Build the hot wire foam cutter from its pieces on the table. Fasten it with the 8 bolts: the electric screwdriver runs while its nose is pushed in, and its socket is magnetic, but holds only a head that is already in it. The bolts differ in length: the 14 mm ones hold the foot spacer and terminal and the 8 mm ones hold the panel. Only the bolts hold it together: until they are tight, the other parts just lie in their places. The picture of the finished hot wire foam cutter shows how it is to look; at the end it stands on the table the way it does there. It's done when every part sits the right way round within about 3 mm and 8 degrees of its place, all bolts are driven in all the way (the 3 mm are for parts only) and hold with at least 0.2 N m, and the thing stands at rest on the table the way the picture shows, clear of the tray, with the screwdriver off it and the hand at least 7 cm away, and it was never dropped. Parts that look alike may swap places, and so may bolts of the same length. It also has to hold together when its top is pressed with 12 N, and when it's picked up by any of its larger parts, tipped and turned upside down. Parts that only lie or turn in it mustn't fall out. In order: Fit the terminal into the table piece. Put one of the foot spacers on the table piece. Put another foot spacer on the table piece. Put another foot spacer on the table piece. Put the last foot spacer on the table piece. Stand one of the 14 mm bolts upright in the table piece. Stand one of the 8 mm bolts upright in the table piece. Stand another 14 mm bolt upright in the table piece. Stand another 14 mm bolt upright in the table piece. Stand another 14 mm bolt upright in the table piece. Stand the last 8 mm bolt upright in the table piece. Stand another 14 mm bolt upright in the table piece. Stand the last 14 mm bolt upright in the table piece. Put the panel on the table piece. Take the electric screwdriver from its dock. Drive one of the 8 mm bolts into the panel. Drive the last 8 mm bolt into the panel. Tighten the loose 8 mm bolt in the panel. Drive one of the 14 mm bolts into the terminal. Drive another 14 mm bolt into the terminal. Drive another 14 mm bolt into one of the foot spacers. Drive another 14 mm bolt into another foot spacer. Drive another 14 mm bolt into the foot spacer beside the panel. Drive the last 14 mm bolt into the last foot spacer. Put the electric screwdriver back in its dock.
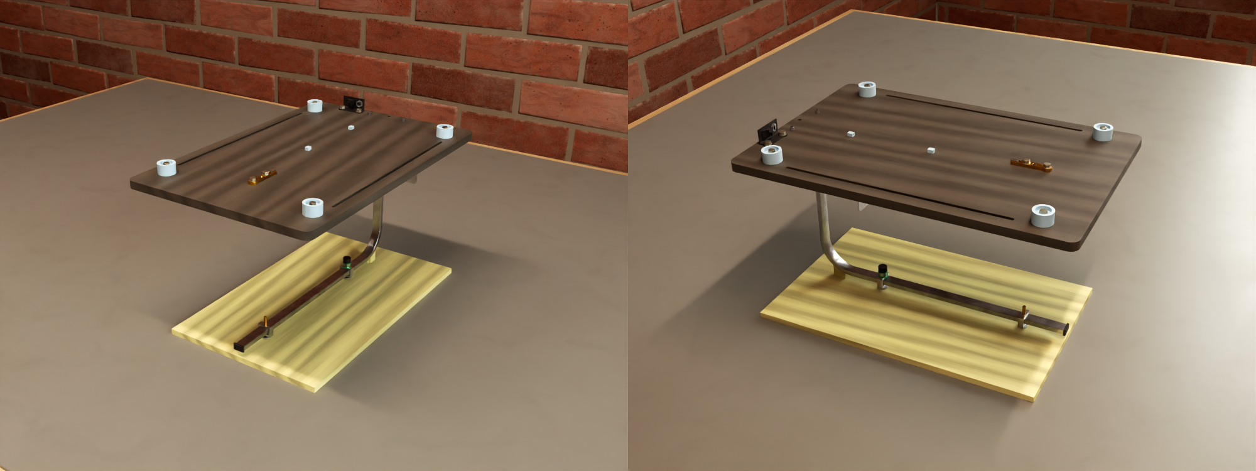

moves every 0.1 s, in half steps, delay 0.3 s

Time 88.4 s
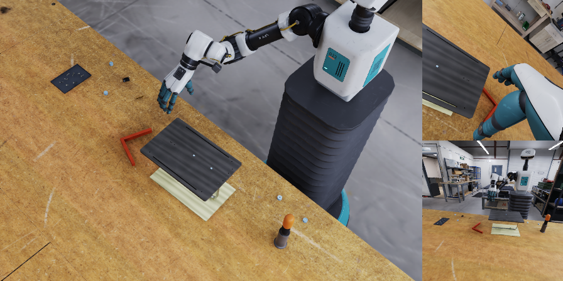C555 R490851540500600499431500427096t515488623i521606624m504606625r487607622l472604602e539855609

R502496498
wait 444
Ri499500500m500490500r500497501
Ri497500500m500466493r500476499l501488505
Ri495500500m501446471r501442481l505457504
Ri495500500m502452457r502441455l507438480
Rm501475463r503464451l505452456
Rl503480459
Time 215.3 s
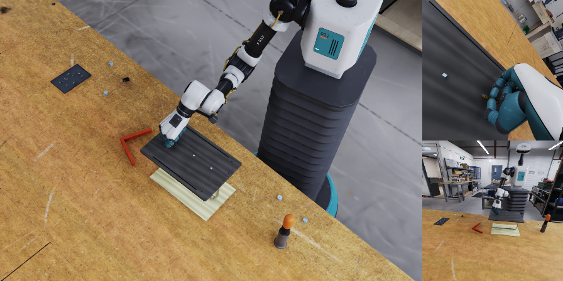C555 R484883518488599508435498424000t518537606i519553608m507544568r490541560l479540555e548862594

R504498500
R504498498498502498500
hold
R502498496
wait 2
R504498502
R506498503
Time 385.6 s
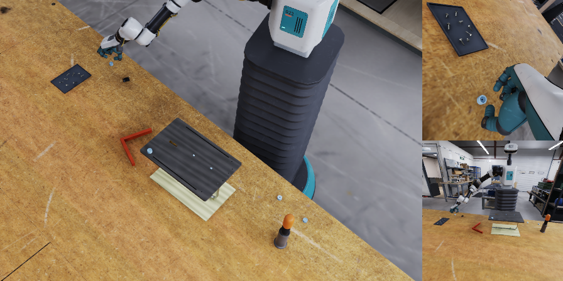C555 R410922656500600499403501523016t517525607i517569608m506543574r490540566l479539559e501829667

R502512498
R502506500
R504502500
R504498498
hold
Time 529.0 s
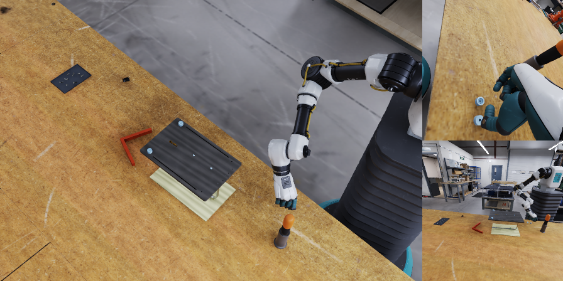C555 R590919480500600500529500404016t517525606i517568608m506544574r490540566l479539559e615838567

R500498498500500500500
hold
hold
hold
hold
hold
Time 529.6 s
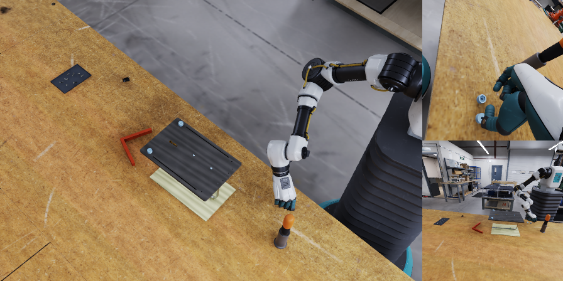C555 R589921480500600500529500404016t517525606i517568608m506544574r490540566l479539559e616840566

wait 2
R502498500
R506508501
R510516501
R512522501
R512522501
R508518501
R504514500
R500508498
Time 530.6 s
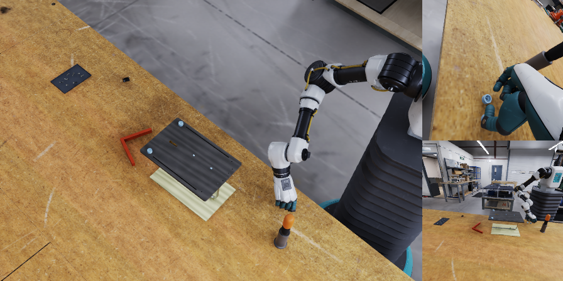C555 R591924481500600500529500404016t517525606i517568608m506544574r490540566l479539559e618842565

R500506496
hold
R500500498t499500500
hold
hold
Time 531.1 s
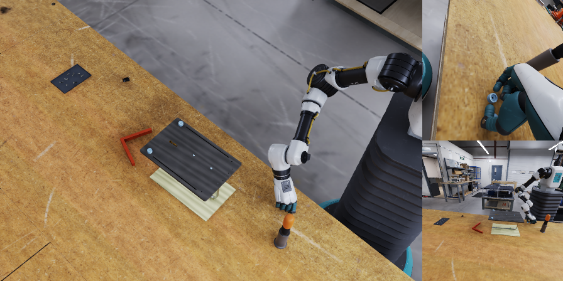C555 R592928481500600500529500404016t518525606i517568608m506544574r490540566l479539559e621845564

R502498498
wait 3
R502500498
R502502498
hold
R500500498
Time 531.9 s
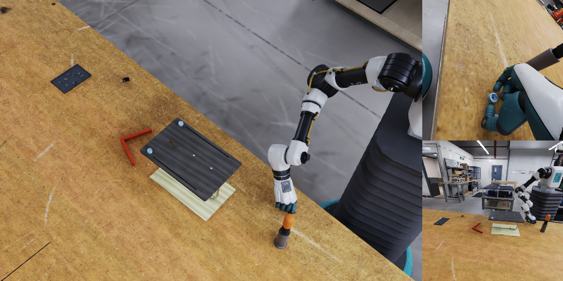C555 R591928481500600500529500404016t517525606i517568608m506544574r490540566l479539559e621846564

R500500498
hold
R502500498
R502502498
hold
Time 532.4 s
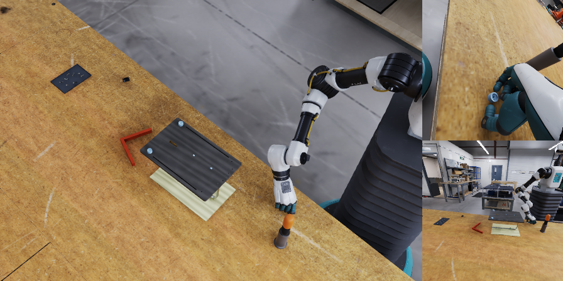C555 R591929481500600500529500404016t517525606i517568607m506544574r490540566l479539559e622846563

R502498498i500501501
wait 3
Ri499502501
hold
Rt500505500i500496501
hold
R500498500500500500500i501495500
Ri501495500
Rt501501500i501495500
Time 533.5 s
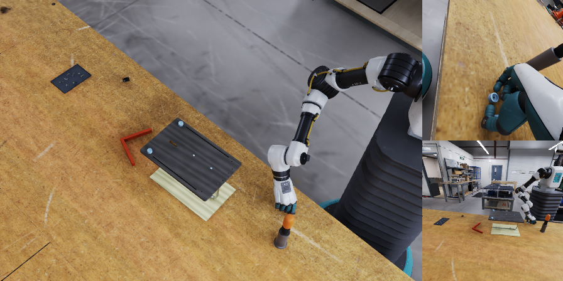C555 R591929481500600500529500404015t517526606i517568608m506544574r490540566l479539559e622846563

Rt500502500i500495500
Rt500503500i500495500
Rt500500499i500499499
Rt501502498i501497498m500500498r500501498l500500498
Rt501504498m500500497r500500497
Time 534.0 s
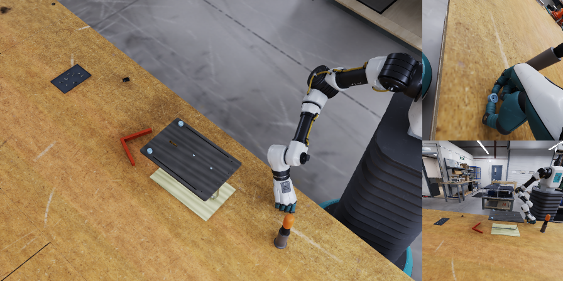C555 R591929481500600499529499404006t517531607i518560608m506544574r490540566l479539559e622846563

Ri501496498m500500497r500500497l501500497
Rt500504499i501495498m500500497r500500497
Rm500500497r500500497l501501497
Ri500495498m500500497r500500497
Rm500500497r500500497l500500498
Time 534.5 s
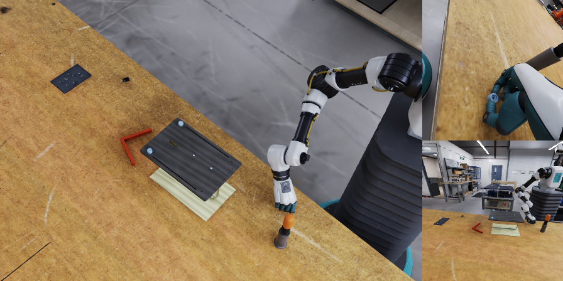C555 R591929481500600499529499404005t518532606i519560607m506544571r490540563l479539557e622846563

Rm500500497r500501497l500500498
Rm500500497l500500498
Rm500500497r500501498l500501498
Rm500501498
R500488498m500501498r500501499l500501499
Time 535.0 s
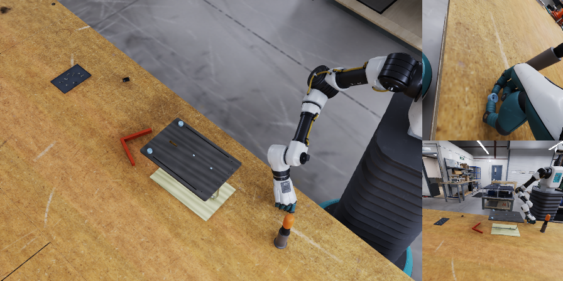C555 R591929481500600499529499404005t518532606i518560608m506544566r490541558l479540553e622846563

R496472496l500501499
R483450494502504502500r499501499
R465430490502510502500t499503498r499501499
R450418485504516502500
R442418482506518501500
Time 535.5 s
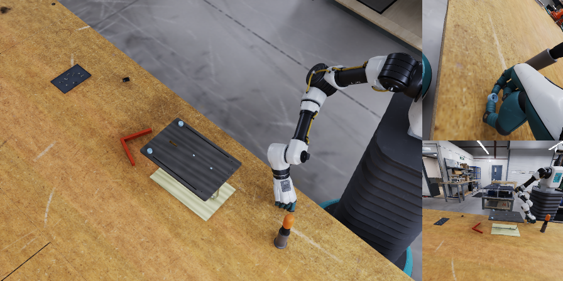C555 R591925481500600500529500404005t518532606i518560608m506545563r490542557l478541551e620844564

R436424481506520503500r500501500
R429428479504522504500
R425428480504524504500
R421432478504526504500
R419432478502528504500
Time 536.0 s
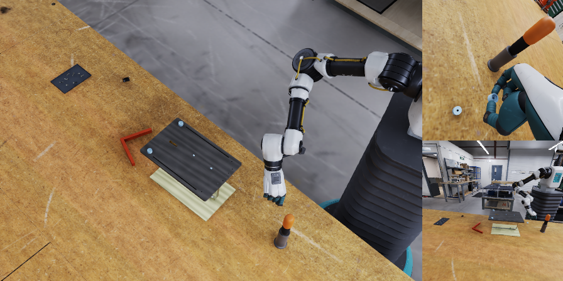C555 R577907478498600504515504401005t517533606i518560608m506545562r490543556l478541551e605828566

R419432480502528504500
R416434481500530504500
R414440481500532502500
R412446483498534502500
R412450483498536502500
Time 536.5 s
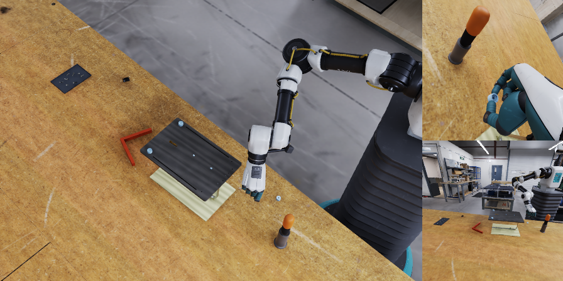C555 R556890473498600507492507401005t517533606i518560608m506545562r490543556l478541551e592813562

R408456488498538504500
R410462487496538502500
R413474491494538503500
R419484492494536501500
R429496495494534501500
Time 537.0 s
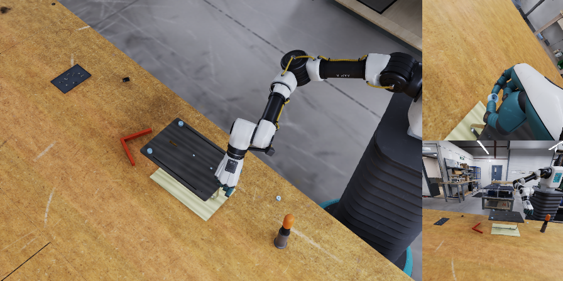C555 R533878470498600506462505408005t517533606i518560608m506545562r490543556l478541551e591819554

R439506496494530501500
R456516499496524502500
R472522499496516502500
R486522499498508502500
R496518500
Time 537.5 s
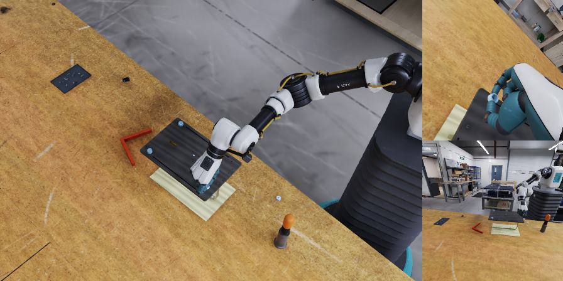C555 R514876468501600501437501423005t517533606i518560608m506545562r490543556l478541551e591830538

R502510500
R502504502
R502498502500502502500
hold
hold
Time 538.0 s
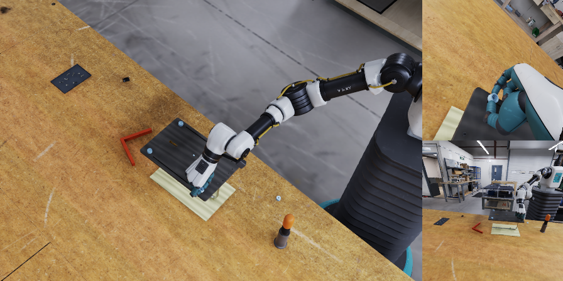C555 R511882468500600499433500426005t517533606i518560608m506545562r490543556l478541551e592834533

hold
hold
hold
hold
Ri501494497
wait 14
R504500502
R506506503
R506510503
R506510503
R504508502
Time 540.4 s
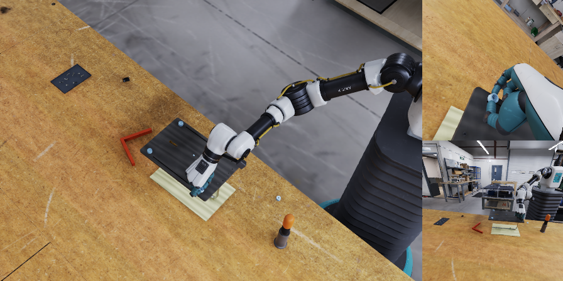C555 R511882468499600500432499427005t517533606i518560608m506545562r490543556l478541551e593834533

R502504500
R502500498t500502499
hold
Rt500501500i501498499
Rt500499500i500501500
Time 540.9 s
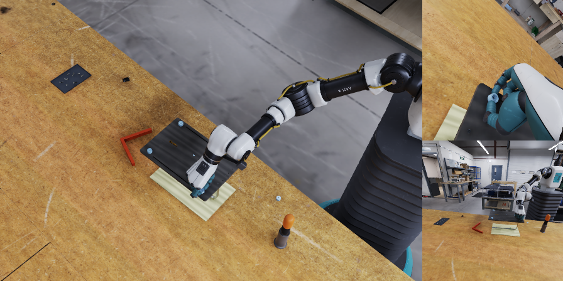C555 R511885469499600500432499427005t517533606i518560608m506545562r490543556l478541551e593835533

Rt500497501i500503500
Rt500495501i499504500
Rt500493501i499507500m500499504r500499503l500499503
Rm500498507r500498506l500499504
Rt500496500m500499509r500497507l500499504
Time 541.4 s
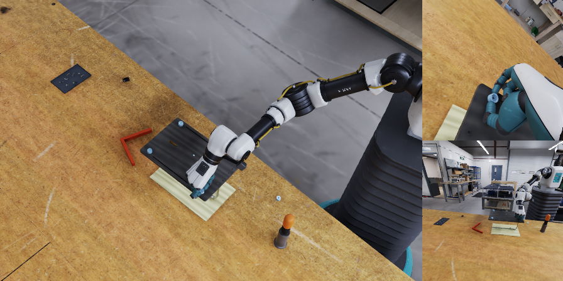C555 R511885469499600500432499427007t517531607i518562608m506545562r490543556l478541551e594835533

Rt500498499r500499505l500499505
R502494500m500500504r500499504
R504490500t500501499m500500502l501499504
R504482500m500500502
R504474500t500502500l500500501
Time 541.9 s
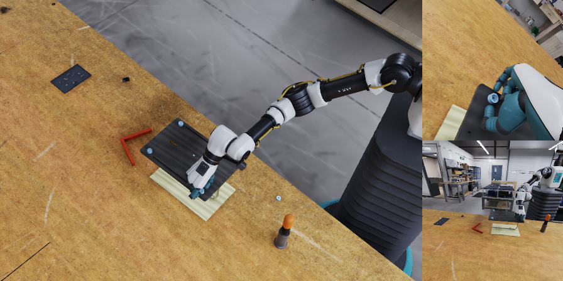C555 R511885468499600500432499427017t517524607i517568608m506543571r490540563l478540556e593835533

R500466502
R497460508
R497468508
hold
hold
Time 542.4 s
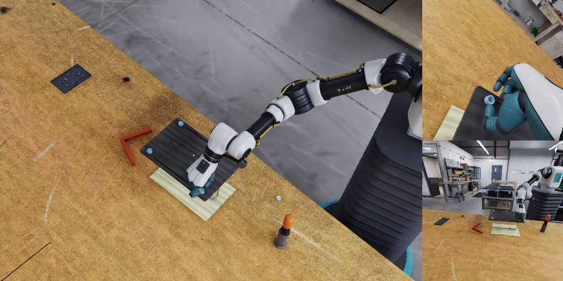C555 R511881468499600500432499427015t517526606i517568608m506543574r490540566l479539559e593833534

R502496500
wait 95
Rt500499500
R508484497500496502500
R515466490502490504500
R530464483505482510500
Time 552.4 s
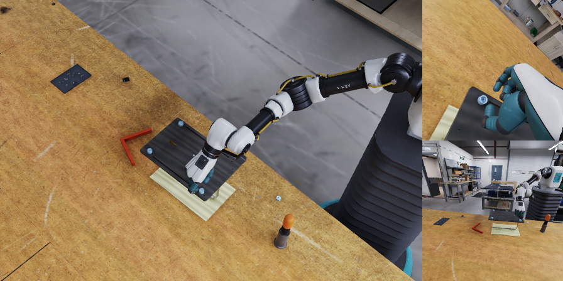C555 R510877470499600500432499427015t517526606i517568608m506543574r490540566l479539559e591831536

R546480477507474513500
R557496470508470517500
R564500463506468521500
R574506458505472524500
R584512455499478524500
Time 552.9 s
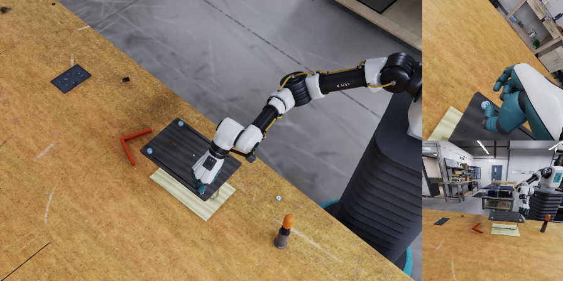C555 R516873466492600503443498418016t517525606i517568608m506543574r490540566l479539559e591830540

R583528469496486519500
R579550488495494513500
R566570511496500504500
R553584529498504496500
R543586542501504492500
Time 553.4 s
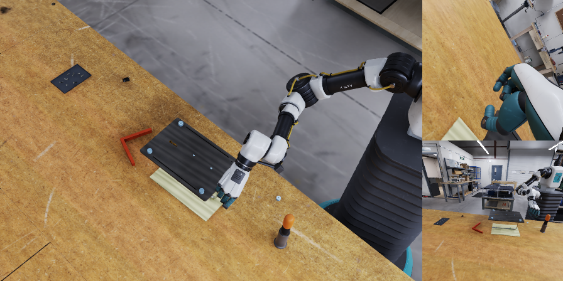C555 R534877457473596501461490409016t517525606i517568608m506543574r490540566l479539559e599837545

R537586548503506490500
R534580551505506489500
R536580555507506489500
R534572553507504489500
R529560545505504491500
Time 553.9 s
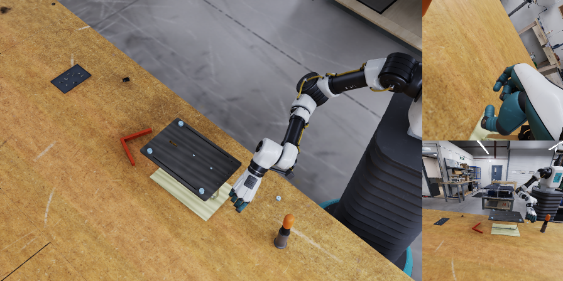C555 R546898466477597501457491410016t517525606i517568608m506543574r490540566l479539559e610845553

R522542534503504494500
R519532526504504496500
R514520517
hold
hold
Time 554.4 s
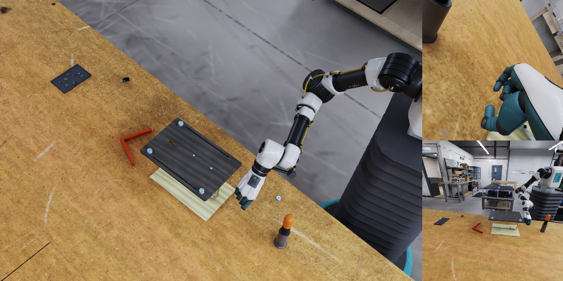C555 R553914477484599506453498412016t517525606i517568608m506543574r490540566l479539559e617846558

hold
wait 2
B500501499
B501510491
B504524477
B506538463
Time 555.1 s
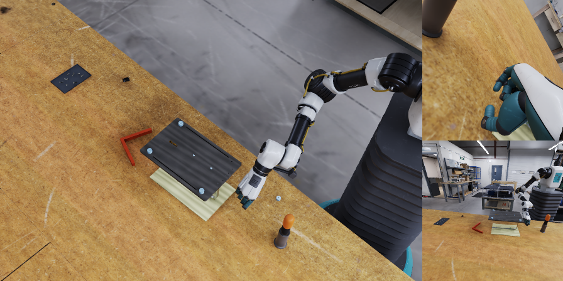C555 R555916479485599507453499412016t517525606i517568608m506543574r490540566l479539559e618847559

B508549452
B510555446
B510555447
B509550452
B507540461
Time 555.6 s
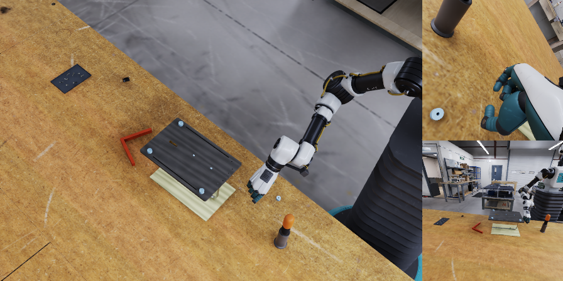C555 R567916485486599509442499418016t517525606i517568608m506543574r490540566l479539559e637847558

B504526474
hold
hold
hold
hold
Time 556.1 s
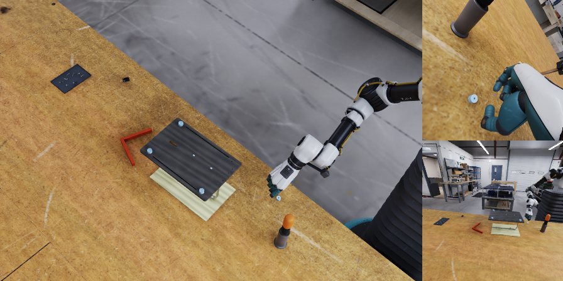C555 R583915490487599511431499427016t517525606i517568608m506543574r490540566l479539559e664847552

hold
hold
hold
hold
hold
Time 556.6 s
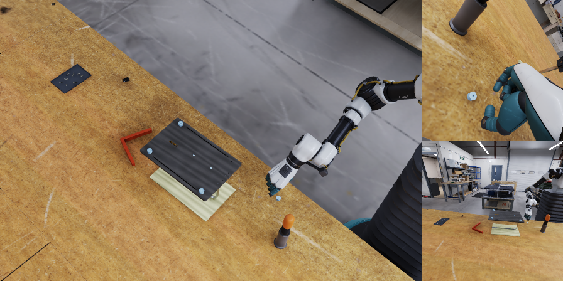C555 R582916491487599511431499427016t517525606i517568608m506543574r490540566l479539559e665847552

hold
hold
hold
hold
hold
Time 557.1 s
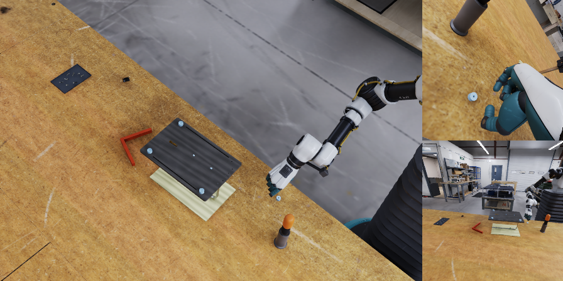C555 R582916491487599511431499427016t517525606i517568608m506543574r490540566l479539559e665847552

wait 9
R504500498
R507506493
R509512489
R505514491502498500500
R504512496
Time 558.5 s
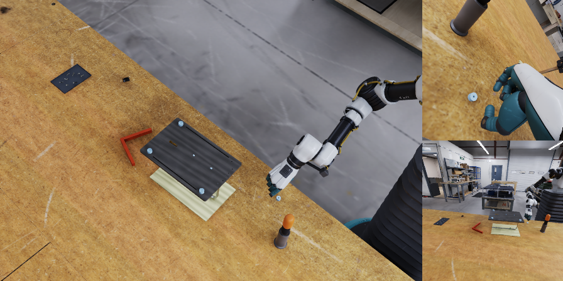C555 R582916491487599511431499427016t517525606i517568608m506543574r490540566l479539559e665847552

R502506498
hold
hold
hold
hold
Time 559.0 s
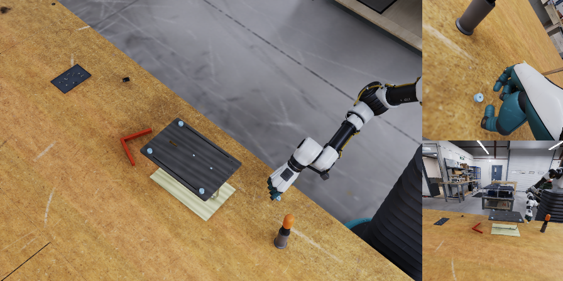C555 R584919489488599511432500427016t517525606i517568608m506543574r490540566l479539559e667850549

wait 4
R500500498502500504500
R502504496512500515500
R504508496520500522500
R506510495525500528500
R506510495525500528500
R506512495525500528500
R504512496525500528500
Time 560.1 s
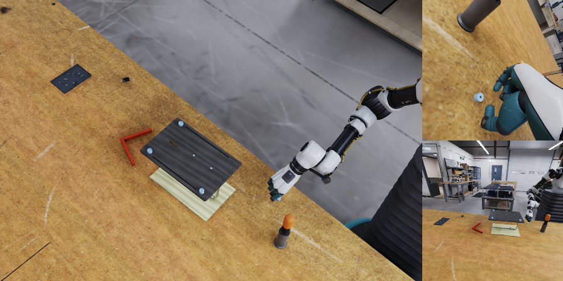C555 R583920489480596518432499427016t517525606i517568608m506543574r490540566l479539559e671854545

R504512496525500528500
R503510494523500526500
R503510494523500526500
R501510494521500524500
R502512496514500515500
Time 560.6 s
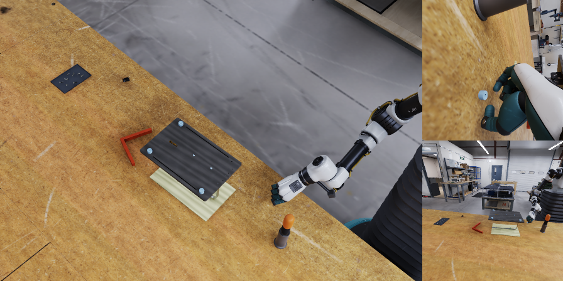C555 R583923490458583538432499427016t517525606i517568608m506543574r490540566l479539559e681862535

R502510498
R500506500
R500504500
hold
hold
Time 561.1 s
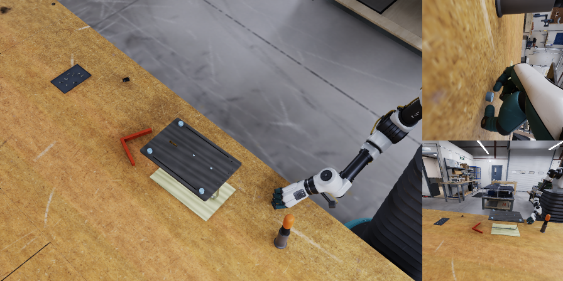C555 R584926489447570548432499427016t517525606i517568608m506543574r490540566l479539559e684864528

R502498498t500504500i500496500
Rt500505500i500495500
Ri501495500
Ri501495500
Rt500502500i500495500
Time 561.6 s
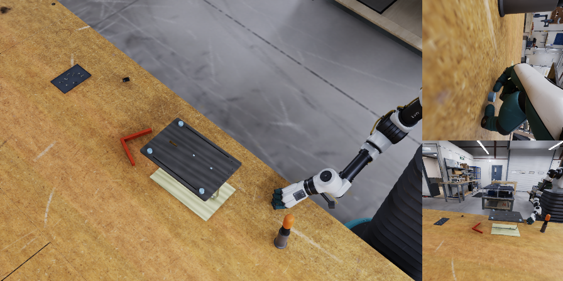C555 R584927489447570548432499427013t517527606i517566608m506543574r490540566l479539559e684864528

Rt500502500i500495500
Rt500503500i501495500
Rt500500499i500498498
Rt501502498i501496497m500500498r500501498l500500498
Rt501503498i501496497m500500497r500500497l501500497
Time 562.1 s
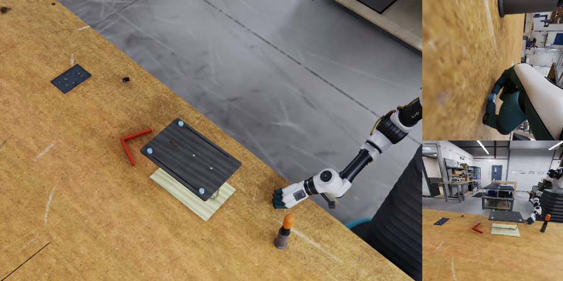C555 R584927489447570548432499427006t517531607i518560609m506543574r490540566l479539559e684864528

Rt501505498i501495498m500500497
Rm500500497r500500497l501501497
Rt500503499m500500497r500500497
Rm500500497l500500498
Rm500500497r500501497l500500498
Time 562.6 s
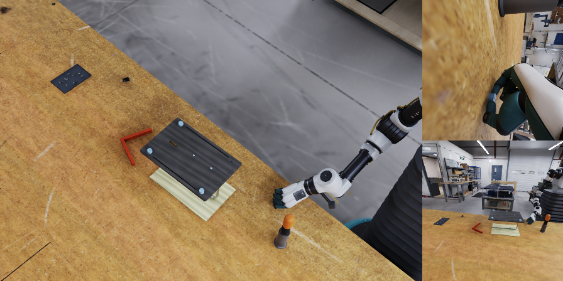C555 R584927489447570548432499427004t518532606i518559608m507543571r490540563l479539557e684864528

Rm500500497l500500498
Rm500500497r500501497l500501498
Rm500500497l500501498
Rm500501498r500501498
R500496498495500494500m500501498l500501499
R498494500486500483500r500501499
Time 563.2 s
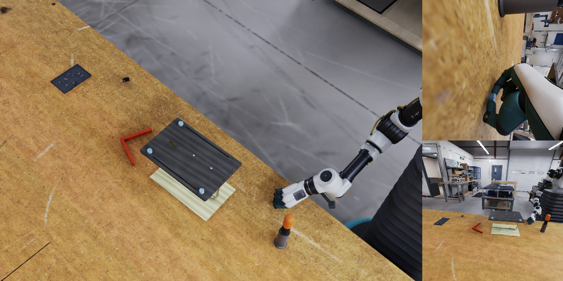C555 R584927489447570548432499427004t518532606i518560608m507543566r490541558l479540553e684864528

R498492500477500474500m500501499r500501499
R498492500473500473500
R500494500475500472500
R500494500475500472500
R502494498475500470500
